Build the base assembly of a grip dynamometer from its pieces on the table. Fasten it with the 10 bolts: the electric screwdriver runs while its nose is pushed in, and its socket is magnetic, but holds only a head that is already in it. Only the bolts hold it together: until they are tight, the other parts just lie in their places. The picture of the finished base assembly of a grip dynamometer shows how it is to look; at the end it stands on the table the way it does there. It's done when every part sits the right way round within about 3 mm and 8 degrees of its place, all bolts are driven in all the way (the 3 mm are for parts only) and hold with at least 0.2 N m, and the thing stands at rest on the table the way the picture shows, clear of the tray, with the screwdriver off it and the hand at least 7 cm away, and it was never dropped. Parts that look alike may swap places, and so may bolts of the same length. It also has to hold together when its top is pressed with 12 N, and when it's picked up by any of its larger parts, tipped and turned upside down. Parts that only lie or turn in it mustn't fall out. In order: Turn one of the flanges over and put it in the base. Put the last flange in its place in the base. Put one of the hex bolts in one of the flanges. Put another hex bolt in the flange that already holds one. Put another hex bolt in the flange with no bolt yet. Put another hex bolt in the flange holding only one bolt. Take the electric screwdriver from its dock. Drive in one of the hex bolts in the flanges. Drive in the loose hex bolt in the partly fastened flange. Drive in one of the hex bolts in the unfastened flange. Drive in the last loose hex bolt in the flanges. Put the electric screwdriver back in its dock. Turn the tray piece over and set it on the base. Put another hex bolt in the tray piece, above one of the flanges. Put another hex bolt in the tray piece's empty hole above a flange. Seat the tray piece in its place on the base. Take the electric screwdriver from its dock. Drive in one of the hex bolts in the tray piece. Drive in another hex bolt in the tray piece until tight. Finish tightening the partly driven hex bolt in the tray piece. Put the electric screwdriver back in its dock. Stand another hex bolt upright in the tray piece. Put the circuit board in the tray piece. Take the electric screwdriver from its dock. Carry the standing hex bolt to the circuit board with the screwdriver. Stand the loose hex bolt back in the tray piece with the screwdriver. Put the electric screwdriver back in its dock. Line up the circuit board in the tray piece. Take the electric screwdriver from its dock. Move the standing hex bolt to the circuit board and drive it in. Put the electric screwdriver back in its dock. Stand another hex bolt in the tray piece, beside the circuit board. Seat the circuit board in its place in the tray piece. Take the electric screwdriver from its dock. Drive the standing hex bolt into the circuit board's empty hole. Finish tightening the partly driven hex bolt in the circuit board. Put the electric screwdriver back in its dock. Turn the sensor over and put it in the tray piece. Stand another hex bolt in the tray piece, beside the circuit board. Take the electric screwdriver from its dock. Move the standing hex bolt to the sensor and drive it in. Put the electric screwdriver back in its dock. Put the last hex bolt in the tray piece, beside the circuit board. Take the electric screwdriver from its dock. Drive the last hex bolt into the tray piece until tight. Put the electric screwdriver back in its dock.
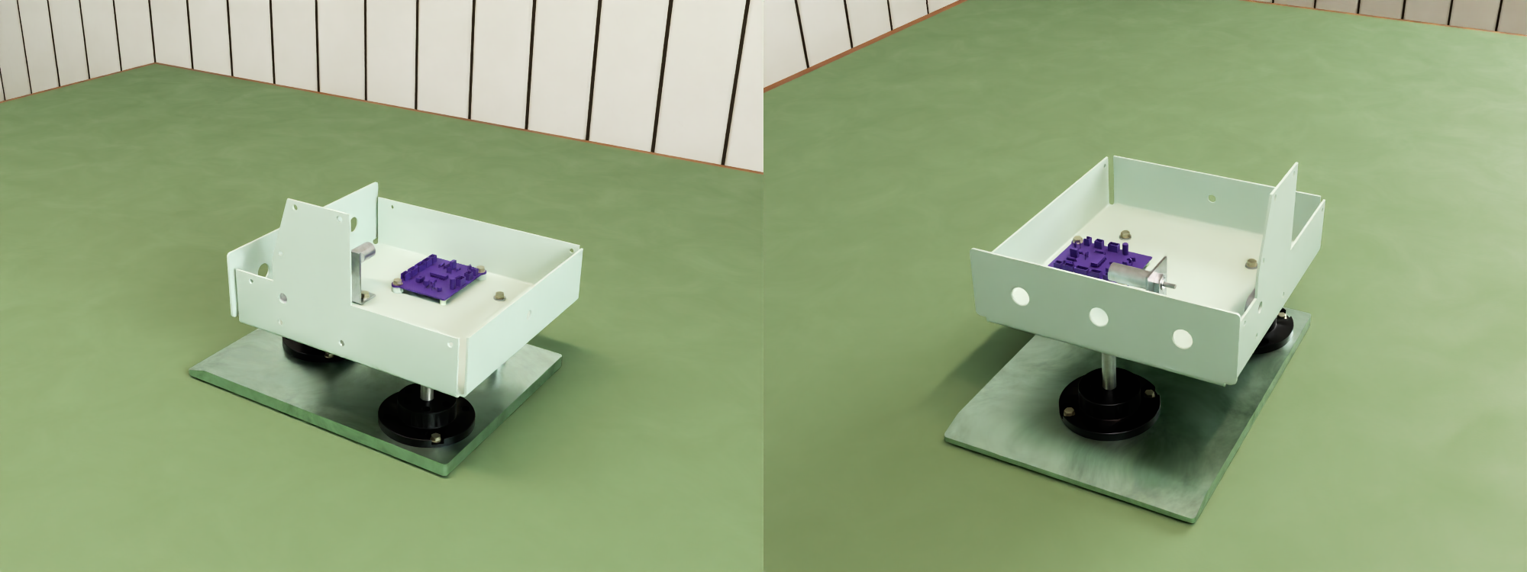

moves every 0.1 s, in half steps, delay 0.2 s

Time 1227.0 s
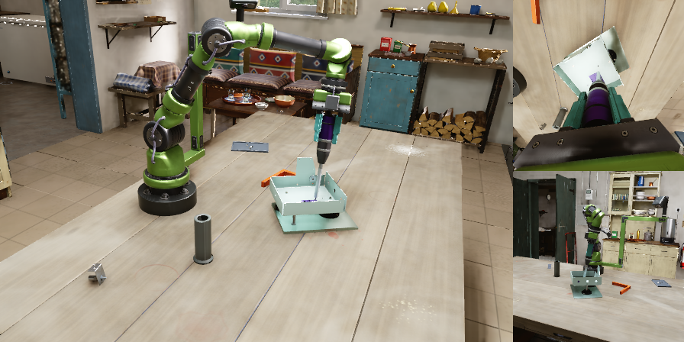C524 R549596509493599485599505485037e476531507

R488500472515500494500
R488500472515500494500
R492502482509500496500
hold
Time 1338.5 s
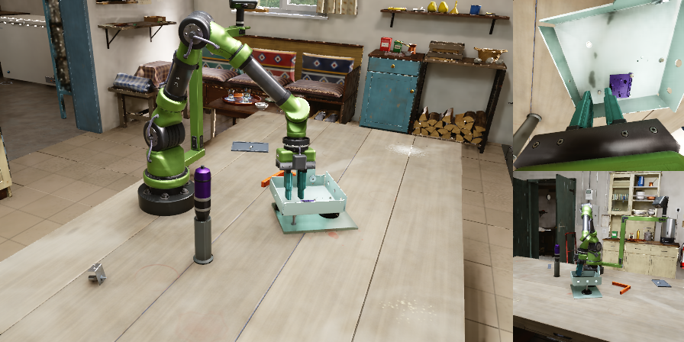C524 R531631495503599484598500518024e467528504

hold
hold
hold
hold
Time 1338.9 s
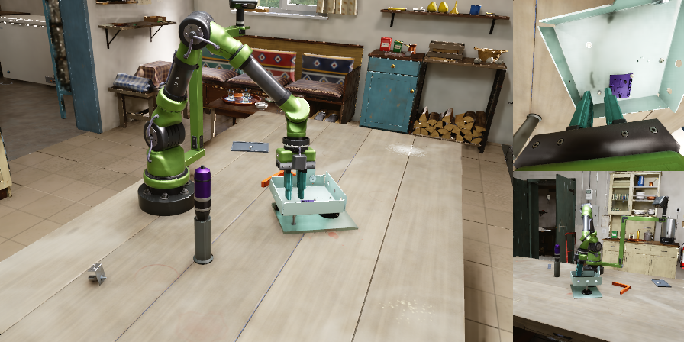C524 R531631495503599484598500518024e467528504

hold
hold
hold
hold
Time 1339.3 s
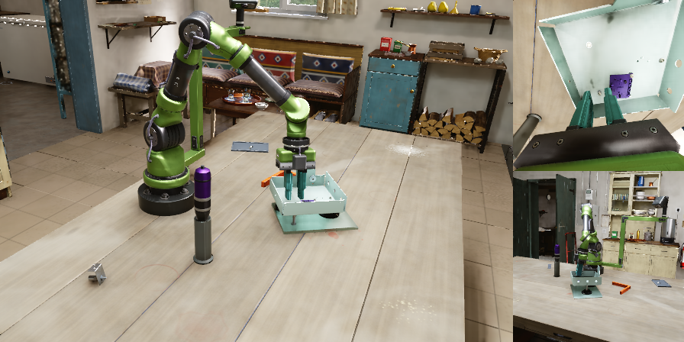C524 R531631495503599484598500518024e467528504

hold
hold
hold
hold
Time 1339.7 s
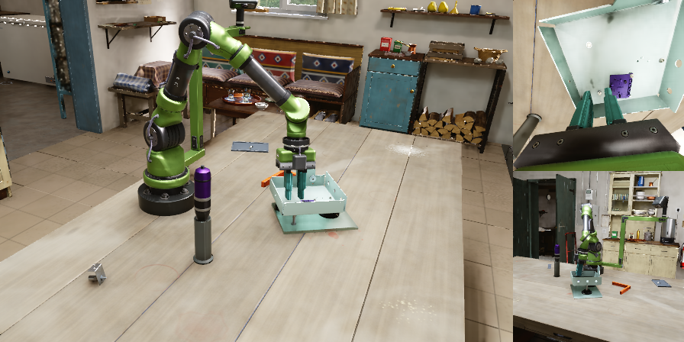C524 R531631495503599484598500518024e467528504

hold
hold
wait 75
R504496500502502499510
R513486501506504499500
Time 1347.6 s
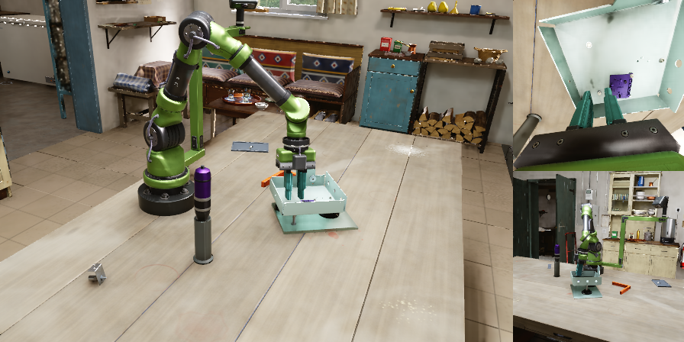C524 R531631495503599484598500518024e467528504

R527482501512510502525
R545484504518516501500
R549492507520516502500
R537500506516512502500
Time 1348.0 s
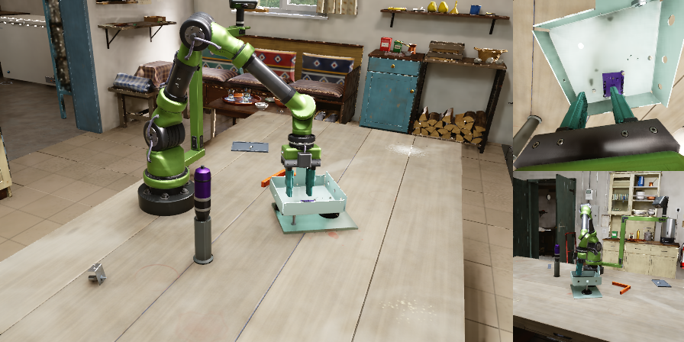C524 R538628495502600494600499509049e470529502

R521504504509508500500
hold
hold
hold
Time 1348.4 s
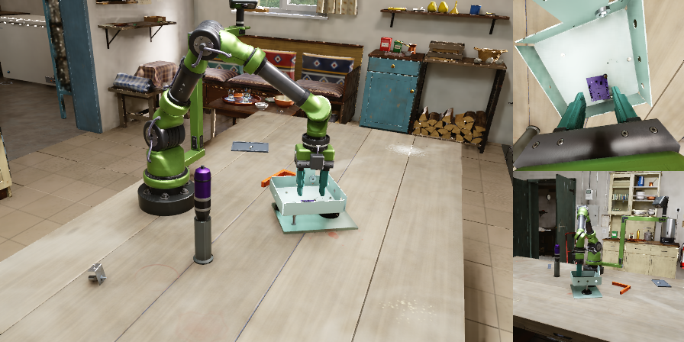C524 R542628496501600499600499504049e474533498

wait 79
R500514500
R500530500500500500503
R500538500
R500534500
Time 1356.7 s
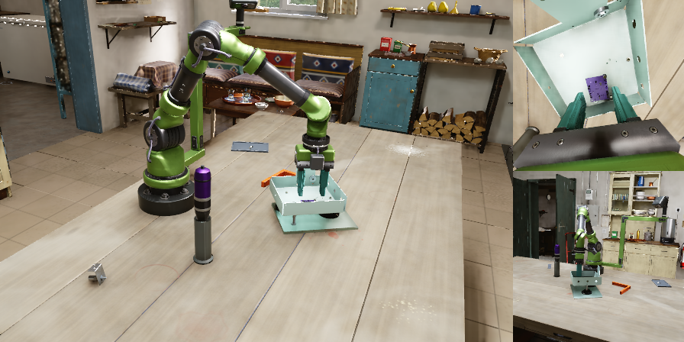C524 R542630496501600499600499504049e475533498

R500522500502498499496
R500508500
hold
hold
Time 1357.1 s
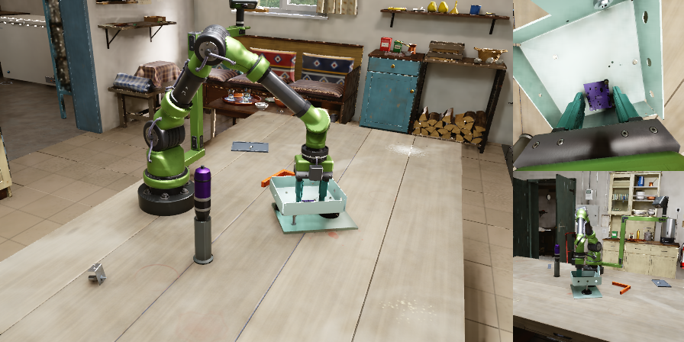C524 R542636496501600500600499505052e477535496

R500500500500500500497
hold
R500500500500500500497
hold
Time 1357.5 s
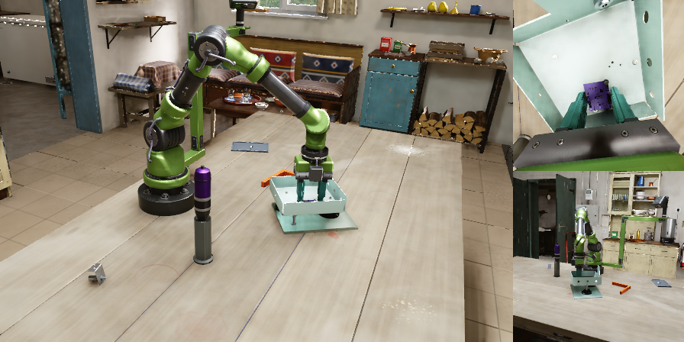C524 R542636496501600500600499505045e477535496

R500498500500500500497
hold
R500500500500500500497
hold
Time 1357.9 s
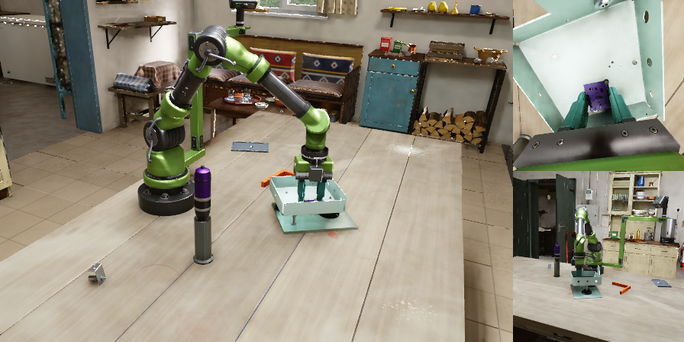C524 R542636496501600500600499505040e477535496

hold
hold
hold
hold
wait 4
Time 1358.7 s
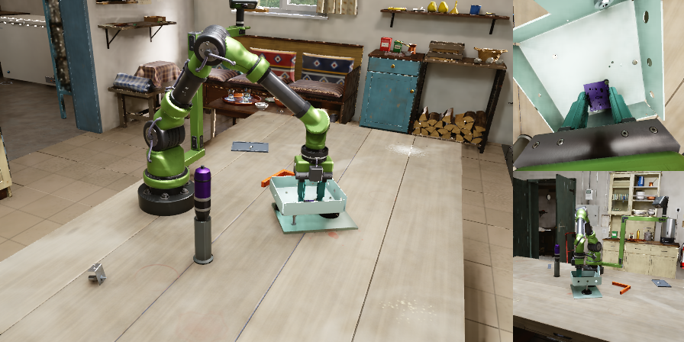C524 R542636496501600500600499505040e477535496

hold
hold
hold
hold
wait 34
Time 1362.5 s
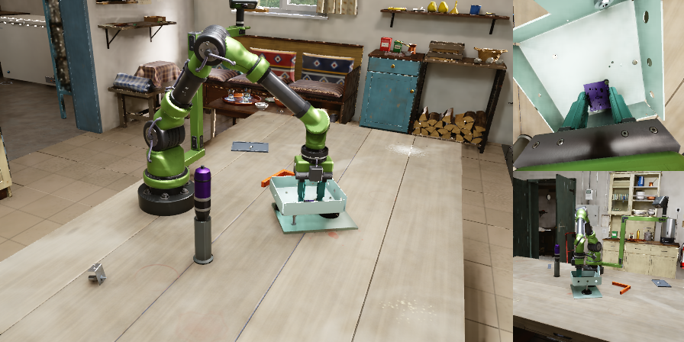C524 R542636496501600500600499505040e477535496

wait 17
R500500500496500502500e501502497
R500498500493500505500
R500496500492500506500
R500496500492500506500
R500496500493500505500
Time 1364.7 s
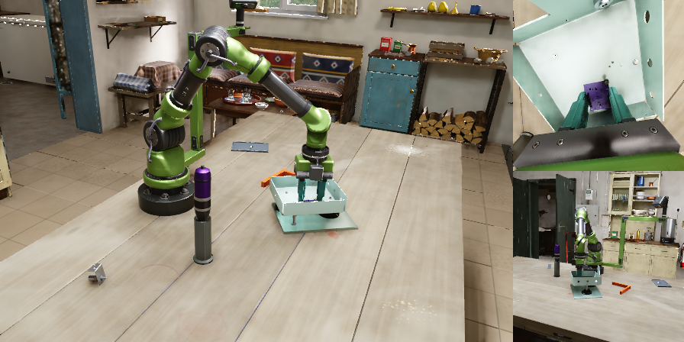C524 R542636496498600496600502505040e478535497

R500498500493500505500
R502500499494498502500
R502500499498494501500
R501500497500492500500
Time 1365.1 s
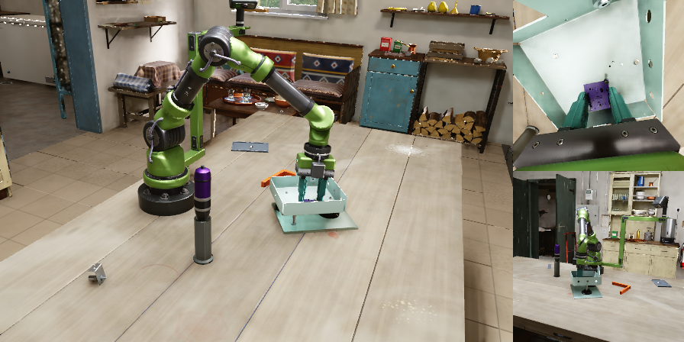C524 R542635496495600492600505506040e479536498

R501500497500490500500
R501500497500490500500
R502500499500490500500
R502500499500492500500
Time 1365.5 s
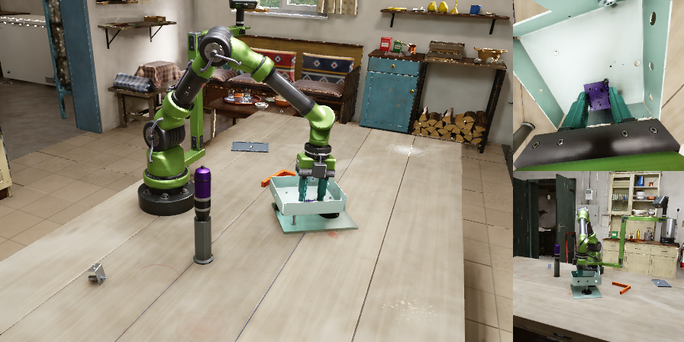C524 R542635496496600491599505513040e479536498

R502500499500492500500
R502500499502496499500
R500502500507498497500
R500504500509500496500
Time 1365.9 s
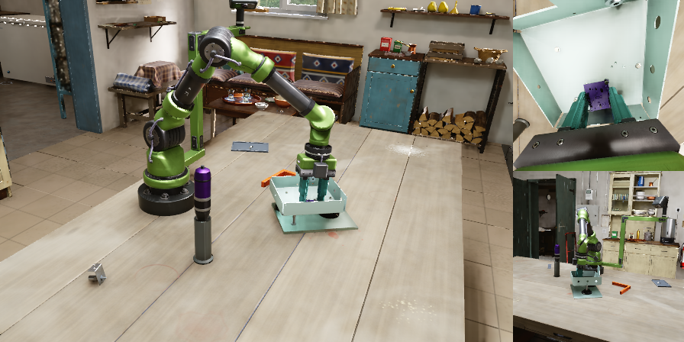C524 R543635495497600492598505518040e479536498

R500504500509500496500
R500504500509500496500
R500504500507500497500
R500504500506500498500
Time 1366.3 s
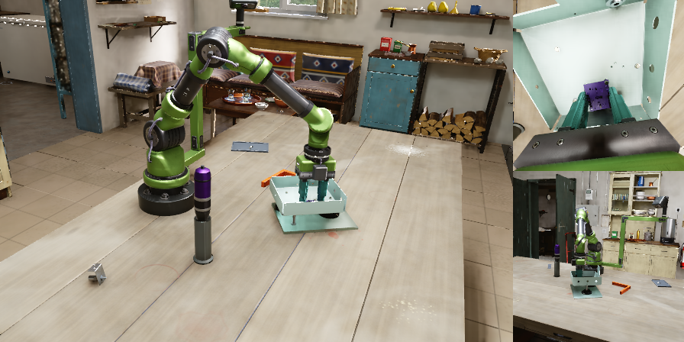C524 R543636495500600499598500518040e478536495

hold
hold
hold
hold
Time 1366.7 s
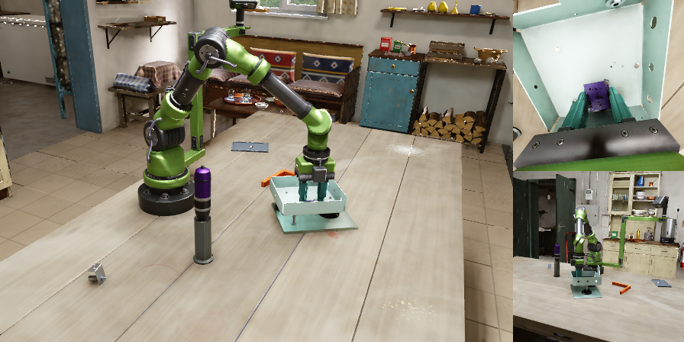C524 R543636495501600501598499518040e477536494

hold
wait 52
R498502501500500500507
hold
hold
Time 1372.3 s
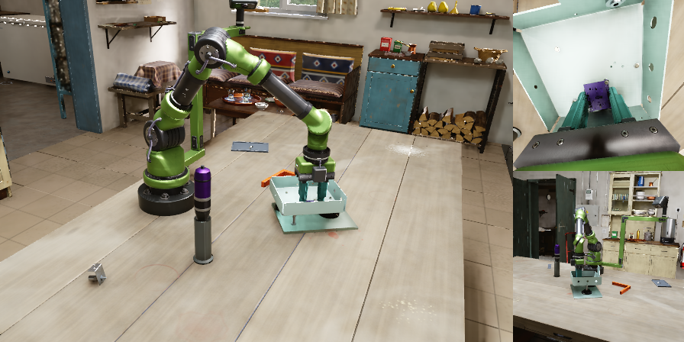C524 R543636495501600501598499518040e477536494

hold
hold
hold
R500500500500500500503
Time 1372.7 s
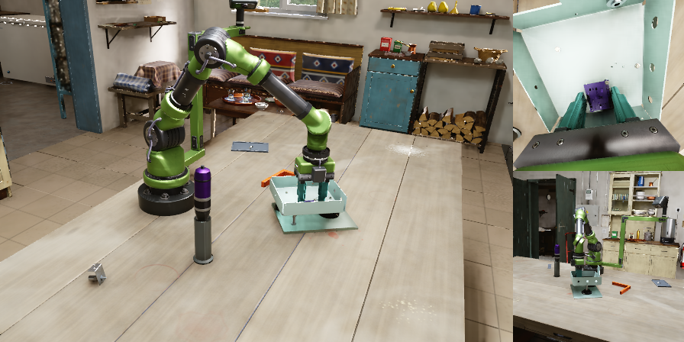C524 R542636495501600501598499518047e477536494

R500490500
R500472500
R500462500
R500464500
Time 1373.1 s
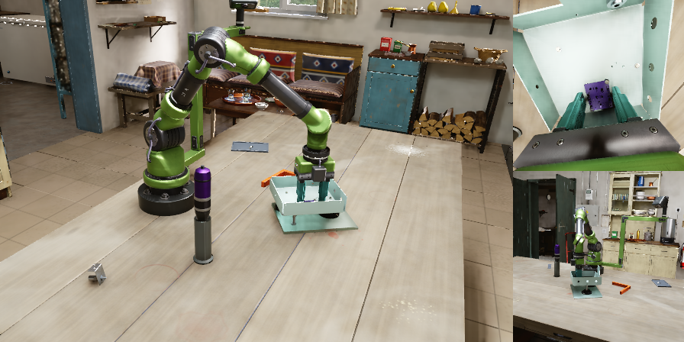C524 R542634495501600501598499518050e476535495

R502474499
R502488499500500500505
hold
hold
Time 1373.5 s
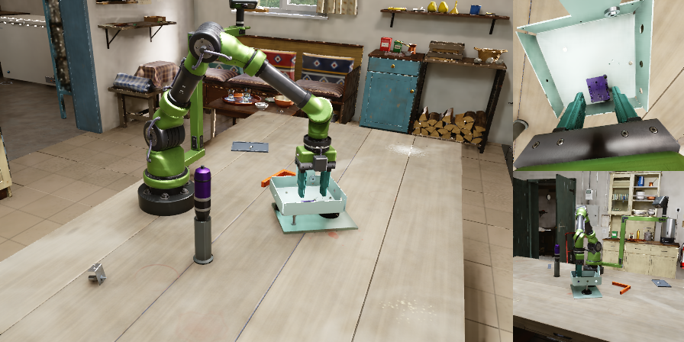C524 R543628495501600501598499518050e474533496

hold
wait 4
R499500498500500500503
hold
R500500500
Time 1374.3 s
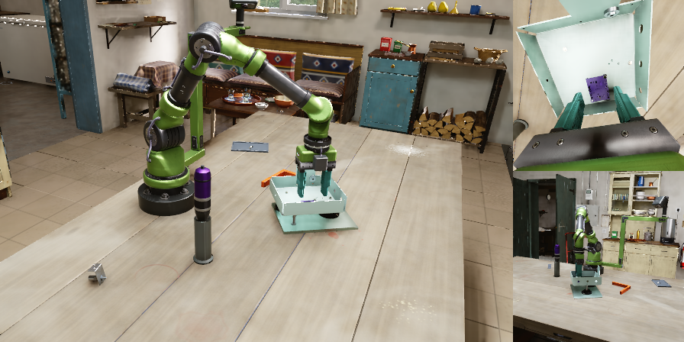C524 R543628495501600501598499518055e474533496

hold
R500500500500500500497
hold
R500500500500500500497
hold
R500500500500500500497
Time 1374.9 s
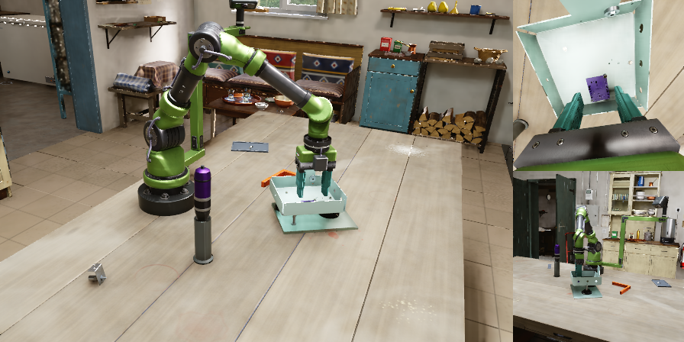C524 R543628495501600501598499518058e474533496

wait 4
R500500500500500500503
hold
hold
hold
R500500500500500500503
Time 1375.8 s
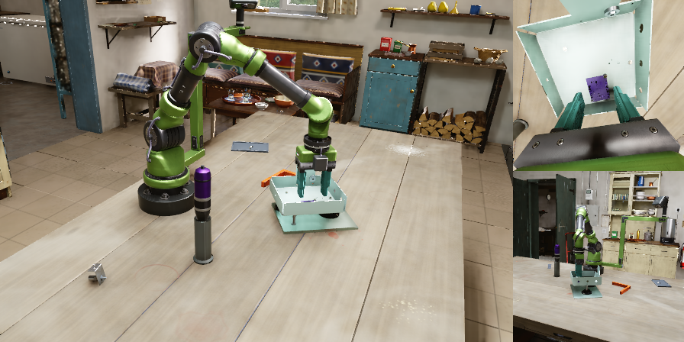C524 R543628495501600501598499518057e474533496

R500500500500500500497
hold
hold
hold
hold
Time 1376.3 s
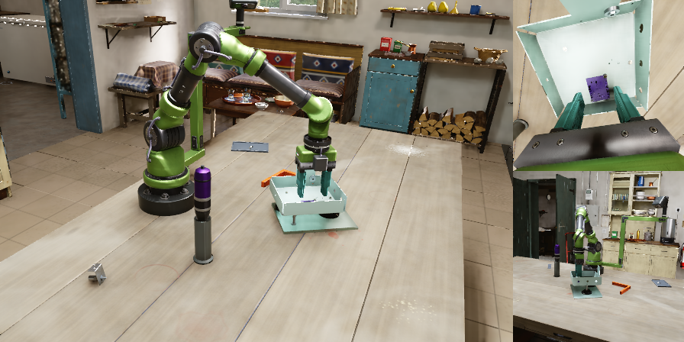C524 R543628495501600501598499518054e474533496

hold
hold
R500500500500500500503
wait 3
R500500500500500500497
hold
R500500500500500500497
hold
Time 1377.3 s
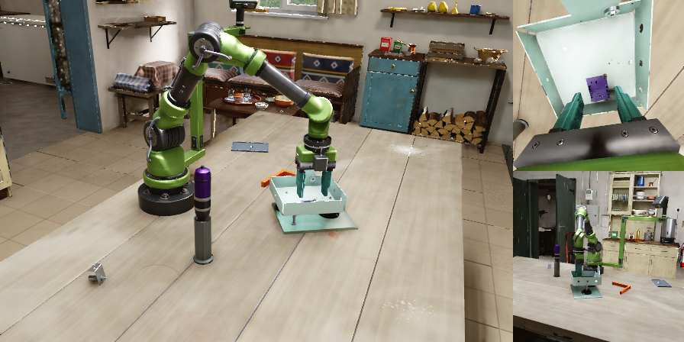C524 R543628495501600501598499518057e474533496

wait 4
R500500500500500500503
hold
hold
R500500500500500500497
